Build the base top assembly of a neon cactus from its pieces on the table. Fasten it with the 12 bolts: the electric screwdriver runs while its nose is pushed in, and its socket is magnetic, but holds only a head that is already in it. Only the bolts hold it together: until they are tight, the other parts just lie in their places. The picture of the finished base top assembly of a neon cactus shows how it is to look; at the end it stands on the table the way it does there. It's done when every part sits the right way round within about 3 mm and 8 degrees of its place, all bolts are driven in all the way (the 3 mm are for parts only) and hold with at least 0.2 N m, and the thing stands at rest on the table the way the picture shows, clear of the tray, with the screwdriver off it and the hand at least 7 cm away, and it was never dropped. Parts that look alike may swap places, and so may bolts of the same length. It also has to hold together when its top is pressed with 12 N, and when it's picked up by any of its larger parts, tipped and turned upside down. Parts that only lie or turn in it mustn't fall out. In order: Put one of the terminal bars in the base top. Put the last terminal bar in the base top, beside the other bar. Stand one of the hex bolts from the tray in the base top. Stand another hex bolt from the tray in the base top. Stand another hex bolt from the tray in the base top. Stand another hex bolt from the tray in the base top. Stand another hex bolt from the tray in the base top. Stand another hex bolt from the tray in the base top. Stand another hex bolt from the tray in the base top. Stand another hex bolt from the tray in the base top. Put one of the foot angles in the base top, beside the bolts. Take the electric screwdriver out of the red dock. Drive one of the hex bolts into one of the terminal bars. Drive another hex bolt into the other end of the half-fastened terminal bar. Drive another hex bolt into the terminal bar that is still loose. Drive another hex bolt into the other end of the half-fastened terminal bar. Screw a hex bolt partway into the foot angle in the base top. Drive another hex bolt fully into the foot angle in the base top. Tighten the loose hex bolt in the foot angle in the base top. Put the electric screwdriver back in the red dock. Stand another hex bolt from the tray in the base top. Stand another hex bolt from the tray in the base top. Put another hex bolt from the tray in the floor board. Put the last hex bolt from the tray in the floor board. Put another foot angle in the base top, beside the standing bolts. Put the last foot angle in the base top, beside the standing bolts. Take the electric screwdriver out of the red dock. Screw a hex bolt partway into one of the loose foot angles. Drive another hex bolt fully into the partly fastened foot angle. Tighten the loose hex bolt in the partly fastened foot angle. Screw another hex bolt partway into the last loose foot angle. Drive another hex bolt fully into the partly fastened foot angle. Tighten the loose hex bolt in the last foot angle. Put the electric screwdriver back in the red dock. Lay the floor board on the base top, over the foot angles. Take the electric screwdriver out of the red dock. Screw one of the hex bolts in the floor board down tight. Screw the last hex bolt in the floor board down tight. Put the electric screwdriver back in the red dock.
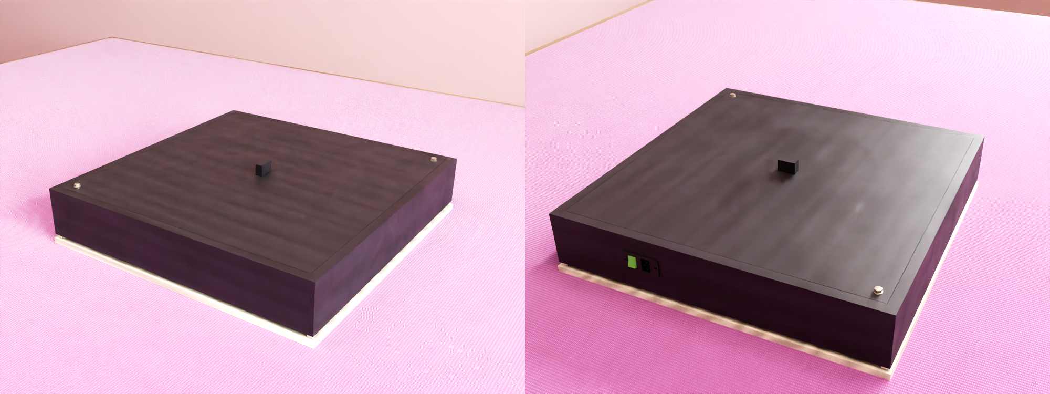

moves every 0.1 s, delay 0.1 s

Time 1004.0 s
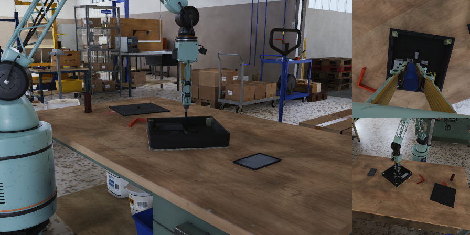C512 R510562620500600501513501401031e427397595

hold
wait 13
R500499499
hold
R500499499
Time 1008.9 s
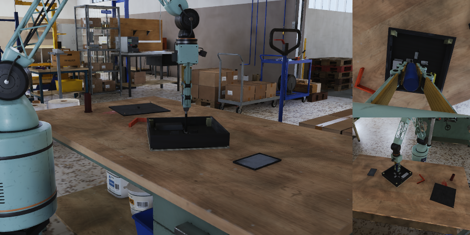C512 R510565620501600500514500401031e428398595

hold
hold
hold
hold
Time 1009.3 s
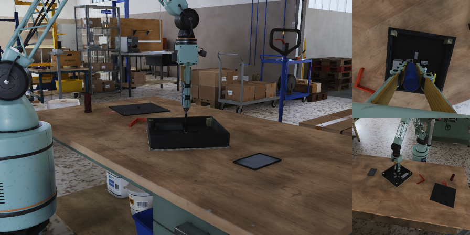C512 R510565620501600501513500401031e428398595

hold
hold
R500502500
R500499500
R500499500
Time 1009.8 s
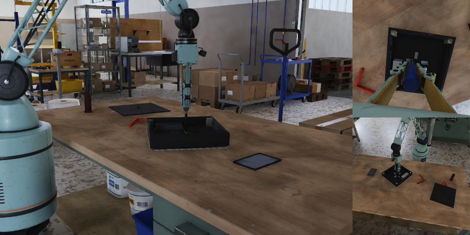C512 R510564620500600500513500401031e428398595

R499500500
hold
hold
hold
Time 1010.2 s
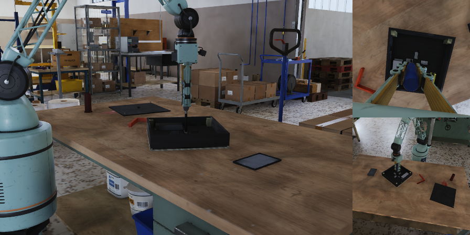C512 R510564620501600500513500401031e428398595

hold
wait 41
R500496500
R499489500
R499480500
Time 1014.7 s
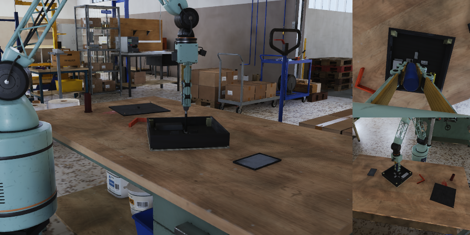C512 R509563620500600500513500401031e427397595

R500475501
R491473510
R478474522
R466481531
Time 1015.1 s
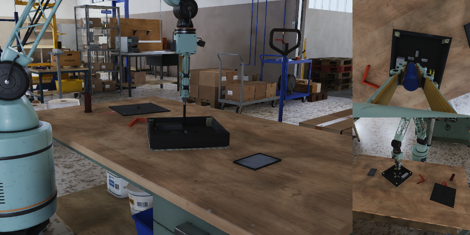C512 R505552624501600501513500401031e418392595

R460489535
R460494536
R461494536
R462495537
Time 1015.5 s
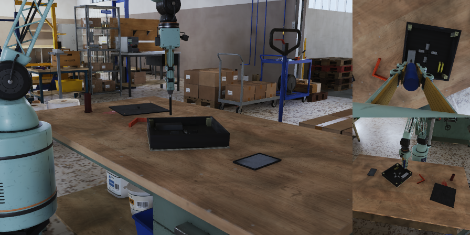C512 R488548640502600499513499401031e405388600

R461496538
R459496539
R458495539
R459495538
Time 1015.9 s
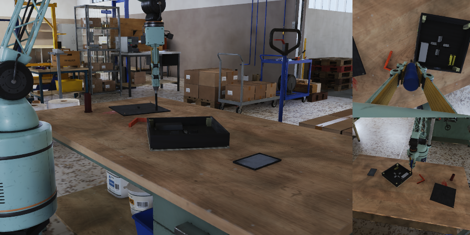C512 R471546656502600499513498401031e395385605

R460496537
R461496538
R460496538
R460495537
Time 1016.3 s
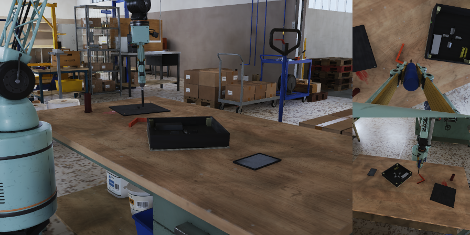C512 R453545673502600499513498401031e387384610

R461495537
R461494538
R461494539
R460494538
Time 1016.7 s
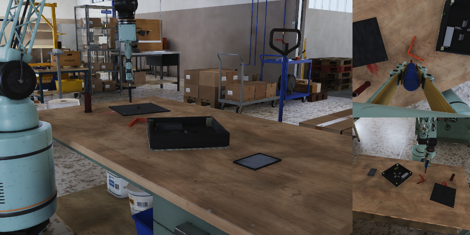C512 R436542689502600499513498401031e380384616

R460495538
R459496538
R460496540
R461496539
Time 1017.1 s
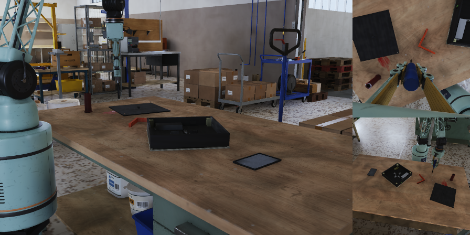C512 R419540705503600499513499401031e373385623

R460497538
R460497538
R460496539
R461496539
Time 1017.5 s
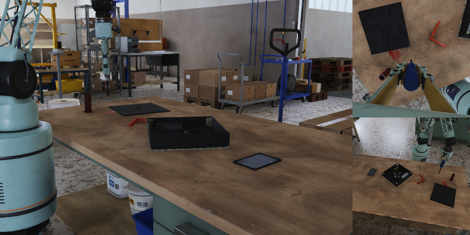C512 R402539721502600499513499401031e368387631

R460497539
R460496538
R460496538
R464496535
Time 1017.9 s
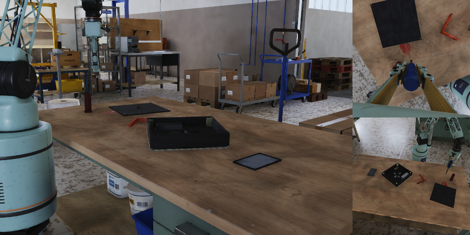C512 R385537737502600499513499401031e361390641

R468496532
R476497525
R483499517
R490500510
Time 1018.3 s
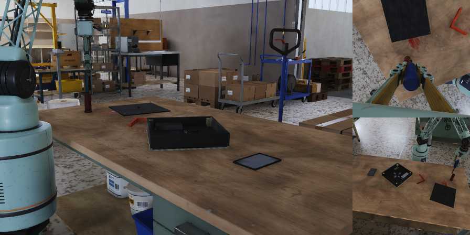C512 R374536748502600499513499401031e357393647

R494500507
R496499506
R496499505
R496499504
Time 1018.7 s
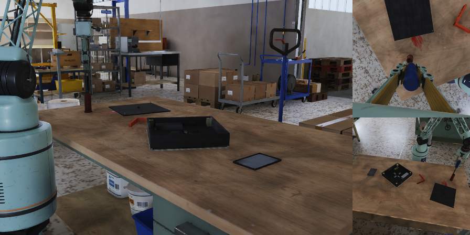C512 R371537751501600500513500401031e357394649

R496499504
R497499502
hold
R500499500
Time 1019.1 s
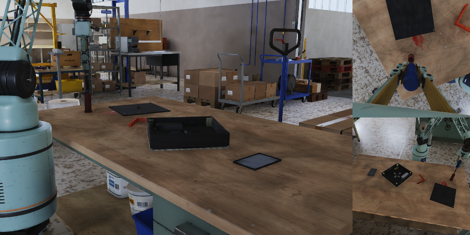C512 R370536752501600500513500401031e356395649

hold
hold
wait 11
R500500500
R499508500
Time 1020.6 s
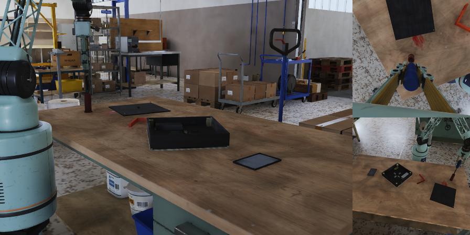C512 R370537752501600500513500401031e356395649

R499518500
R500528500
R501534500
R501536501
